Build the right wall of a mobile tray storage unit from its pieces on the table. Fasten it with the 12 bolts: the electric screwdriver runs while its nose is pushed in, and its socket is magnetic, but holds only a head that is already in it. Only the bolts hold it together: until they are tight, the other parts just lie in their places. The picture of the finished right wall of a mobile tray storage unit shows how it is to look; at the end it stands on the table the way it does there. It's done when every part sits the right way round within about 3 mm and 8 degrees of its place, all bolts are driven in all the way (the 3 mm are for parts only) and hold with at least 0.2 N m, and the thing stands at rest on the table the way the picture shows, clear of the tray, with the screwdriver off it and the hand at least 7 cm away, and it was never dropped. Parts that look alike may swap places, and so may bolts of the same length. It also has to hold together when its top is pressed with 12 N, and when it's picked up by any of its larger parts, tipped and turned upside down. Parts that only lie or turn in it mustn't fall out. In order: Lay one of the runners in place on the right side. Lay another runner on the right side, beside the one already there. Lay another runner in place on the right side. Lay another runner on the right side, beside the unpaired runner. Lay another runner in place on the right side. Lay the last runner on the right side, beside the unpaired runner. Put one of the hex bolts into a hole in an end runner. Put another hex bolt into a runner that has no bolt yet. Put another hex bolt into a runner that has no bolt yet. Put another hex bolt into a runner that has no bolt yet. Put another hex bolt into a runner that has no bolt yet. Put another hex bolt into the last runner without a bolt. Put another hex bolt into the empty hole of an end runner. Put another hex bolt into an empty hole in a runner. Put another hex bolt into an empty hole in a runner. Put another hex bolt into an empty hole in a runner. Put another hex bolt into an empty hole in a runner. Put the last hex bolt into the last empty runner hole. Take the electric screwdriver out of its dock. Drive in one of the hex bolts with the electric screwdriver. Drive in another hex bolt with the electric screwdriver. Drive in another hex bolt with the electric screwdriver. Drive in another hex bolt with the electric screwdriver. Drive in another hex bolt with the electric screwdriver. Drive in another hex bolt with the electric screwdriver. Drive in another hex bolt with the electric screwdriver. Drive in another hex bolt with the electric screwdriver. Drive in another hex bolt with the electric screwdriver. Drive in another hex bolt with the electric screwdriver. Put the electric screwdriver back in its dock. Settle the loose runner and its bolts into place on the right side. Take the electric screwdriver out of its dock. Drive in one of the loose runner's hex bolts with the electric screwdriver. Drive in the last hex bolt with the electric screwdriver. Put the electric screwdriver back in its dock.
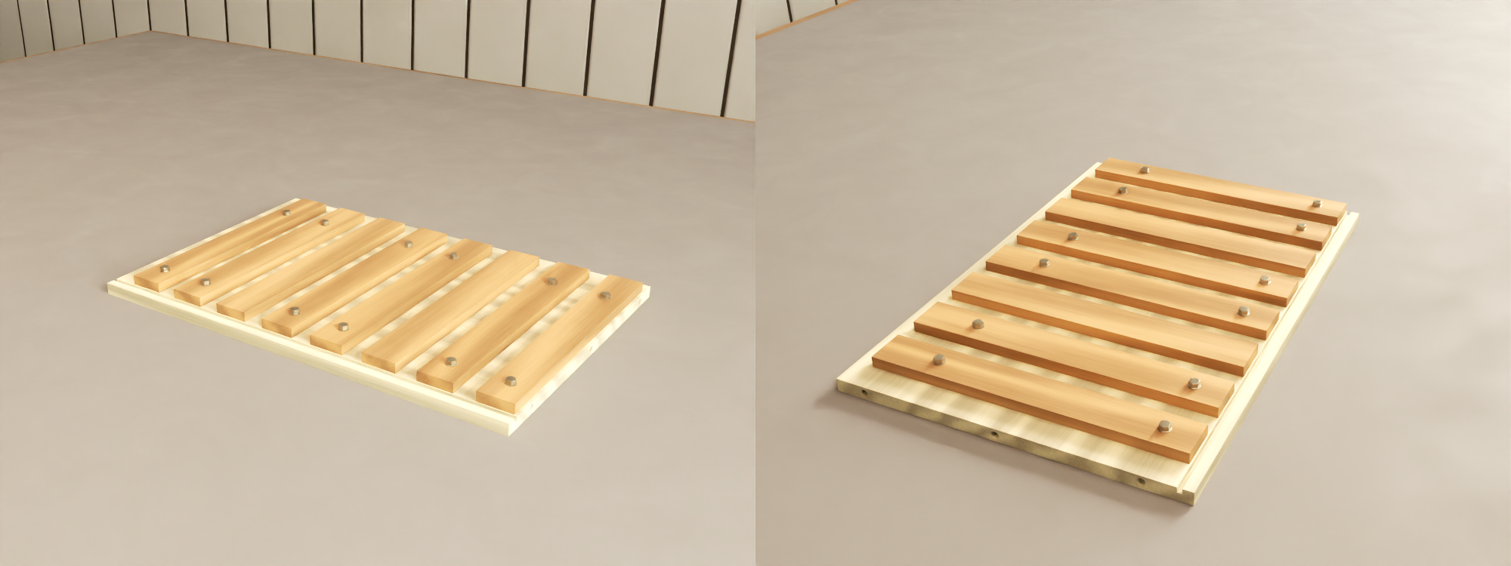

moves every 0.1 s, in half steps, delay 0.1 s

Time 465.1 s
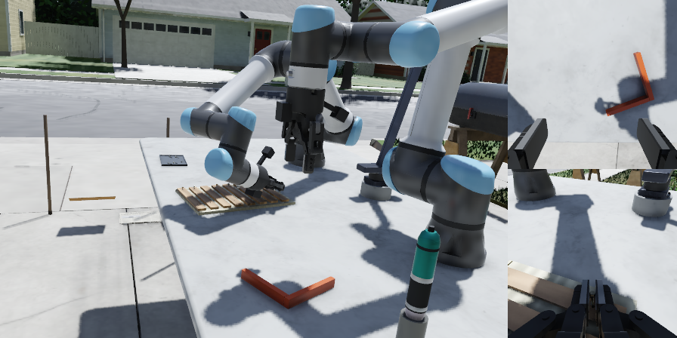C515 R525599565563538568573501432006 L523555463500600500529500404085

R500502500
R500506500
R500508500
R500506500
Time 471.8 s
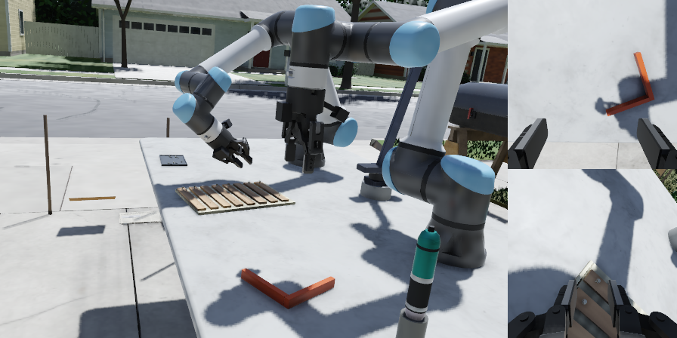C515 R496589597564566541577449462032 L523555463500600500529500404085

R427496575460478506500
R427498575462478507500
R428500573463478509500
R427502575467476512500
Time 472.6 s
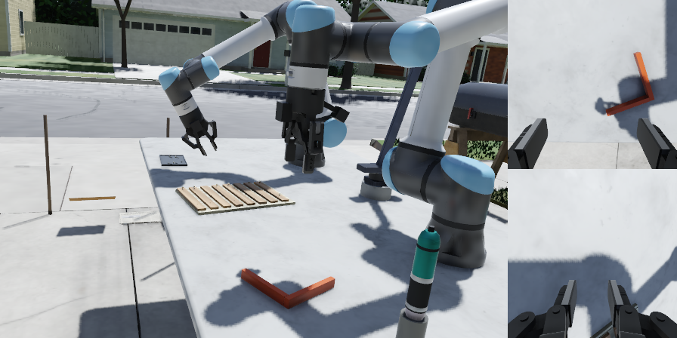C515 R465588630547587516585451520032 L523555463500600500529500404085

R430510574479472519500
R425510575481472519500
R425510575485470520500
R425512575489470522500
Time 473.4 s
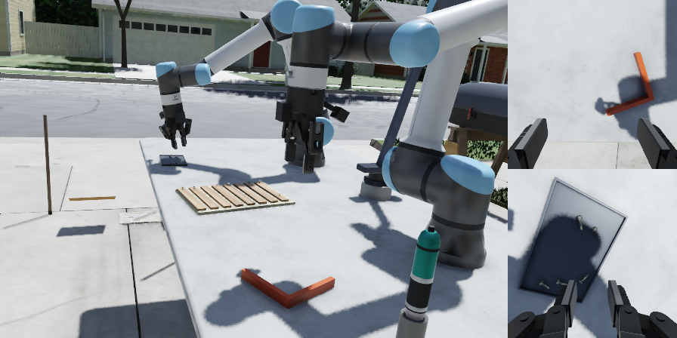C515 R434593662517598507574483565032 L523555463500600500529500404085

R457526543500482515500
R471528526501488509500
R486530510
R496524501
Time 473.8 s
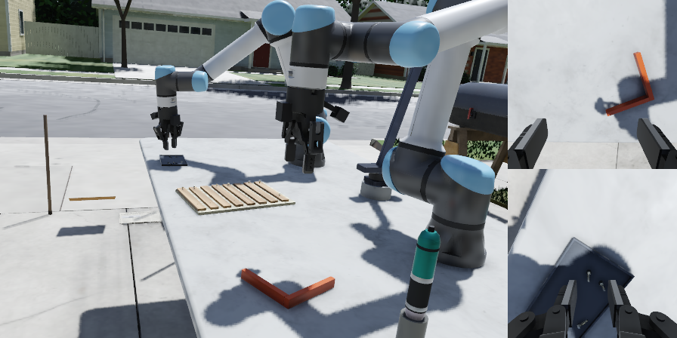C515 R424598672508599507565489575032 L523555463500600500529500404085

R501518498499500502500
R501510498
R501504498
hold
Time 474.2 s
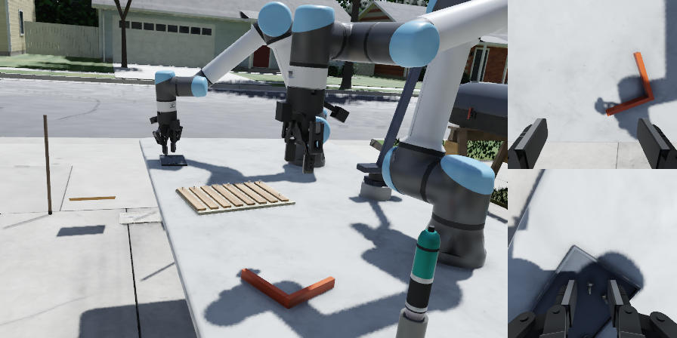C515 R424602673507600507565490576032 L523555463500600500529500404085

hold
hold
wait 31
R500500500497500501479
R497500501491502508500
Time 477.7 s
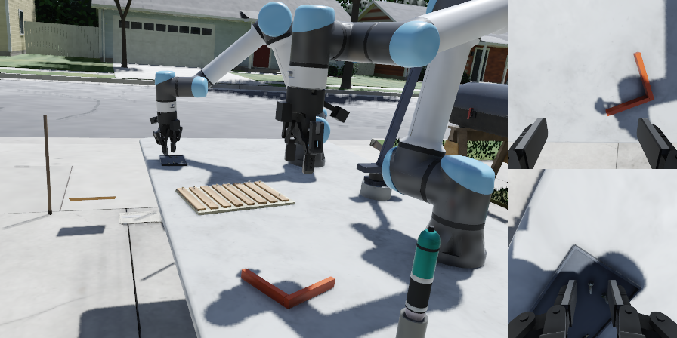C515 R424602672506600507565490576032 L523555463500600500529500404085

R497502503487502513500
R497504501
R500508500
R500510500
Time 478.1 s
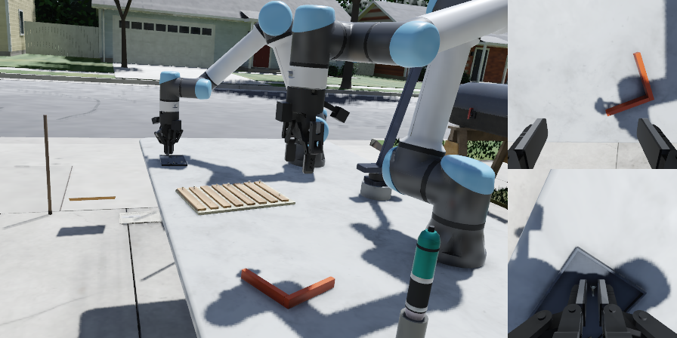C515 R423603673501600501566499575011 L523555463500600500529500404085

R502512501 L500500500
R500510500
R500506500
R500504500
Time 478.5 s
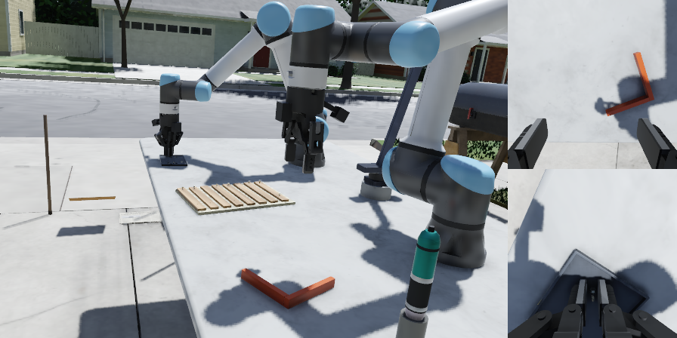C515 R423605673501600501566499575011 L523555463500600500529500404085

hold
R500502500
R500502500
R500504500
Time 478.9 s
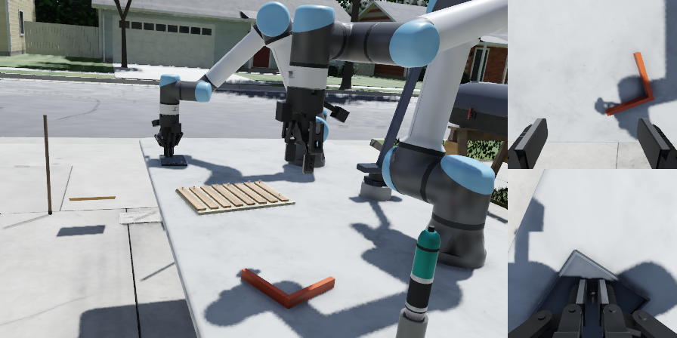C515 R424605673501600501566499575011 L523555463500600500529500404085

R500502500500500500489
hold
hold
R500502500
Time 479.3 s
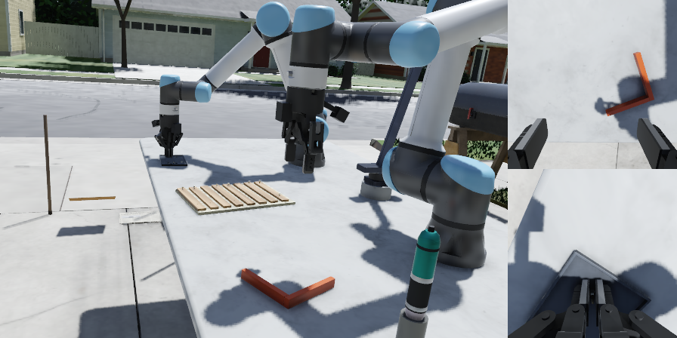C515 R423606673501600501566499575006 L523555463500600500529500404085

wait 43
R500492500
R500472500
R513456487503502499500
R538456460509504490500
R557464434517506487500
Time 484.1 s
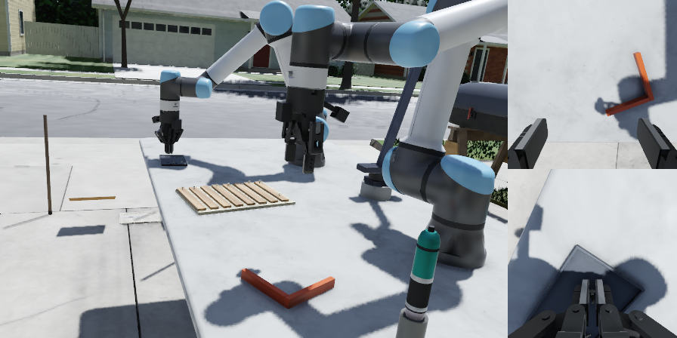C515 R425600672501600502566498575006 L523555463500600500529500404085

R567472423521508486500
R571480422523508486500
R573480418527508488500
R573482416528506490500
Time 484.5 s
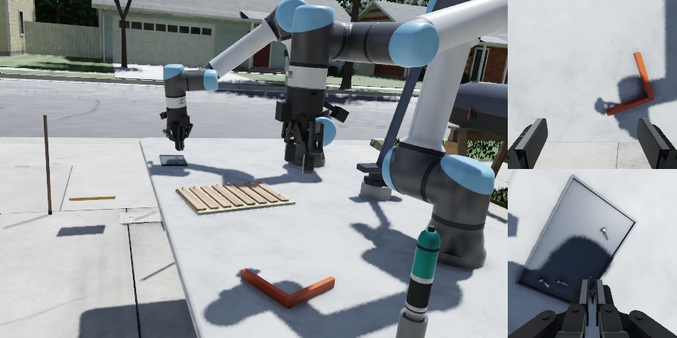C515 R438594657510598516569482570006 L523555463500600500529500404085

R571484418529506495500
R568486419530504499500
R571486416530502503500
R573488416530502505500
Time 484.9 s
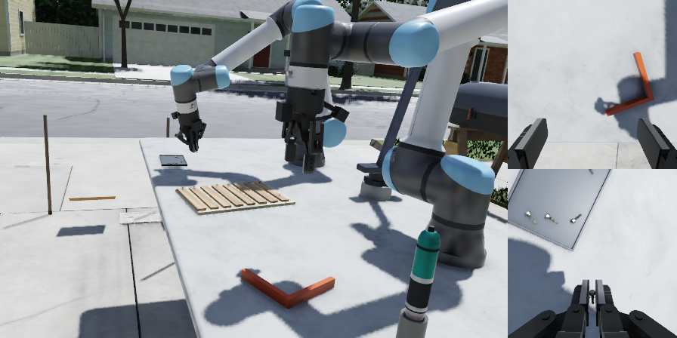C515 R453590639514592536571465561006 L523555463500600500529500404085

R570492420529500509500
R570494420528498511500
R568494419527496515500
R568496419527494519500
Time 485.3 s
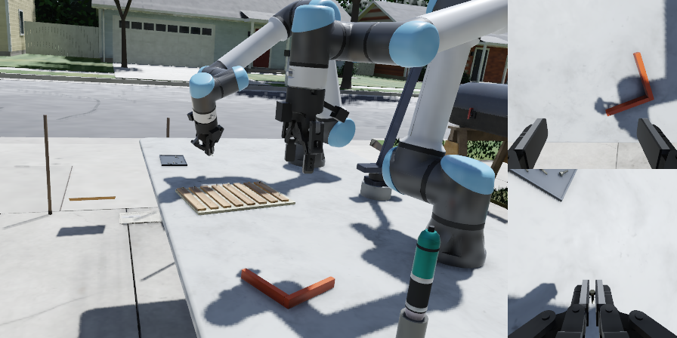C515 R469588621507583555574458553006 L523555463500600500529500404085

R571500422526492523500
R571500422522492524500
R571502418521490528500
R566504418518486529500
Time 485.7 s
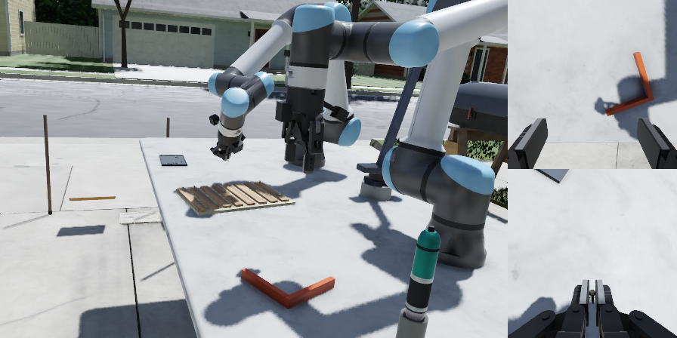C515 R484587603490571570578462550006 L523555463500600500529500404085

R566506418515484530500
R567506416512484533500
R566510418508482534500
R566510418506478533500
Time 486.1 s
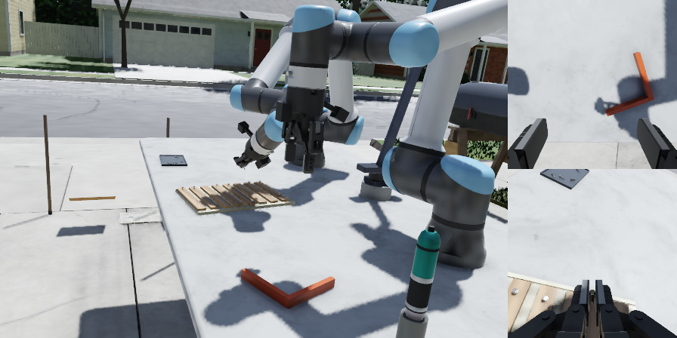C515 R499588585466557575579475555006 L523555463500600500529500404085

R563510422504478533500
R559512429501478530500
R549516438500480527500
R536522455498486520500
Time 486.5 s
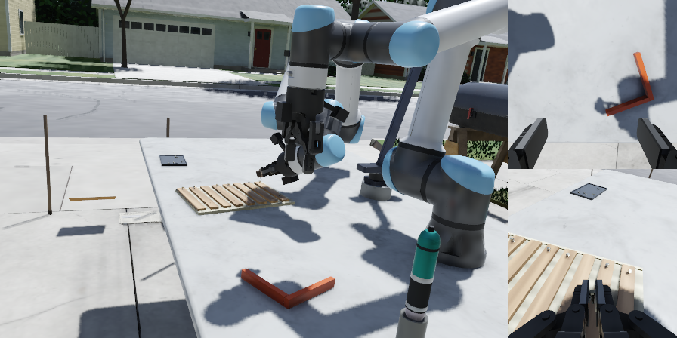C515 R513590568442544569573492567006 L523555463500600500529500404085

R518528476499492510500
R507528490501496504500
R501524496
R500518500
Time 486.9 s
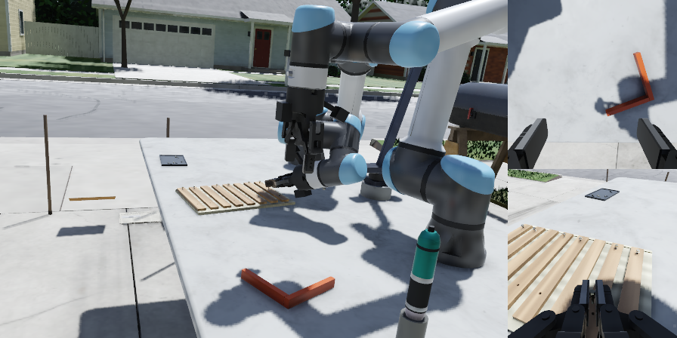C515 R518596561433537564569500573006 L523555463500600500529500404085

R500512500
R500508500
R500504500
R499502502
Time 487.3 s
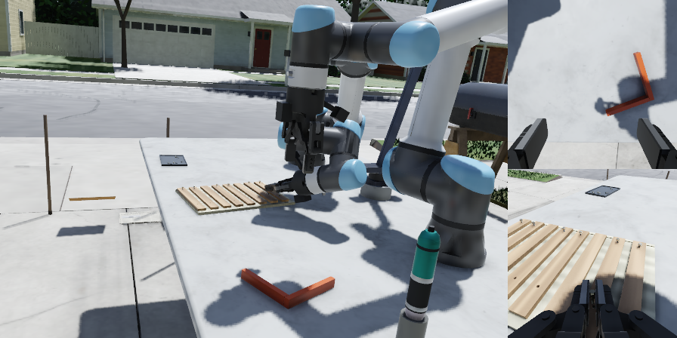C515 R518599561433537564569500573006 L523555463500600500529500404085

hold
hold
hold
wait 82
R500502500497500501500
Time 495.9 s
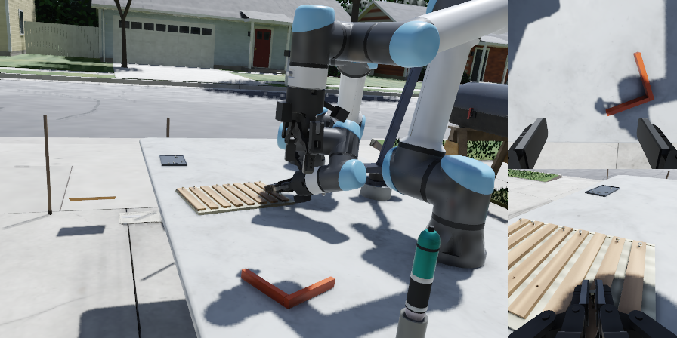C515 R518599561433538564569500573006 L523555463500600500529500404085

R500502500496500501500
R502502501
R502506501
R500508500
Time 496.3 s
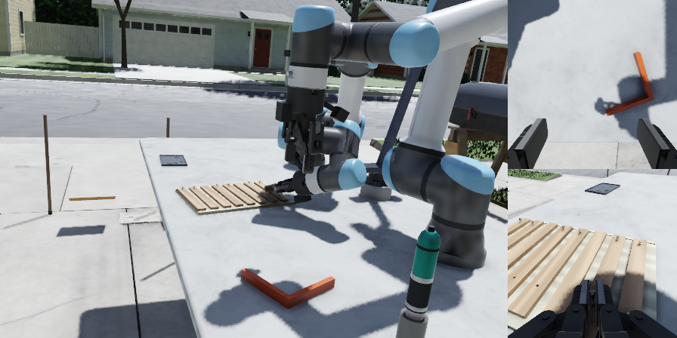C515 R518599561433539563569501573006 L523555463500600500529500404085

R500506500
R500504500
hold
R500502500
